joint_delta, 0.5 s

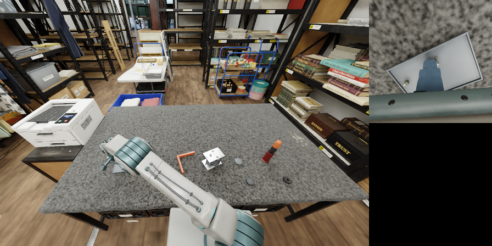R joints -63 64 -8 64 9 53 66, 407 562 24, 1 0 -100, 21 98 0, 0. Torso joints 503. Base. Camera 7 153 763, 75 2 -66, 3 -100 0

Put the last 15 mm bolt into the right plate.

R500503501498501500501501 B500500500
